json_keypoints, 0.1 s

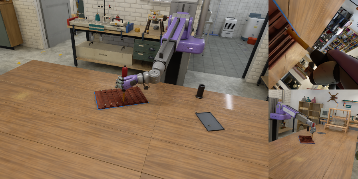R 736 -294 140, -27 -96 -9, 95 -25 -18, 0, tips 36 64 102, 19 31 74, 5 29 74, -8 26 68, -20 28 66. Base. Camera 1623 38 663, -83 -20 -52, -27 96 5
{"arm": {"points": [768.5, -179.2, 150.2, 726.7, -291.8, 141.7, 745.8, -296.8, 138.2], "thumb": [35.7, 63.7, 102.2], "index": [19.1, 31.5, 73.6], "middle": [5.1, 28.9, 74.0], "ring": [-8.4, 26.1, 68.2], "little": [-19.6, 27.9, 65.9]}, "base": [0.0, 0.0, 0.000]}

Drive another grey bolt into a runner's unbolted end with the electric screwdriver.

{"arm": {"points": [768.1, -179.3, 149.7, 726.4, -291.9, 140.5, 745.5, -296.9, 137.0], "thumb": [33.6, 66.2, 101.5], "index": [20.1, 30.9, 70.7], "middle": [5.1, 28.9, 73.9], "ring": [-8.7, 26.2, 66.3], "little": [-18.5, 29.0, 52.8]}, "base": [-0.1, 0.2, 0.000]}
